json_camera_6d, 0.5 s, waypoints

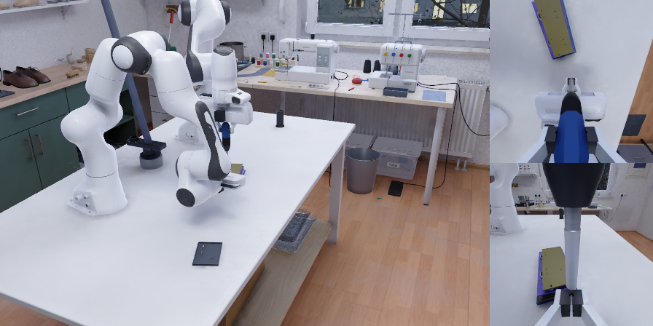R -70 35 1672, 42 -27 86, 90 16 -39, 2. L -68 -120 1609, 1 91 42, 91 17 -39, 28. Camera 1587, -2 -91 -42
{"right": {"position": [-0.070, 0.035, 1.672], "rotation": [0.031, -0.949, -0.313, 0.905, 0.160, -0.395], "gripper": 0.002}, "left": {"position": [-0.068, -0.120, 1.609], "rotation": [0.420, -0.388, 0.820, 0.908, 0.167, -0.385], "gripper": 0.028}}

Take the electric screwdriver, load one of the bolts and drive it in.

{"right": {"position": [-0.070, 0.034, 1.672], "rotation": [0.030, -0.949, -0.314, 0.905, 0.159, -0.395], "gripper": 0.003}, "left": {"position": [-0.068, -0.113, 1.612], "rotation": [0.420, -0.389, 0.820, 0.907, 0.166, -0.386], "gripper": 0.000}}
